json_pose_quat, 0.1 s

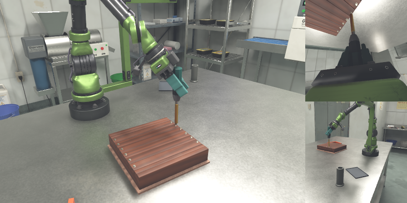R 402 154 185, 48 40 -78, -64 76 0, 33. Camera 847 -312 432, -72 56 -41, 62 78 -2
{"arm": {"position": [0.402, 0.154, 0.185], "rotation": [0.310, -0.324, 0.887, 0.113], "gripper": 0.033}}

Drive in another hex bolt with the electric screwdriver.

{"arm": {"position": [0.402, 0.153, 0.185], "gripper": 0.000}}
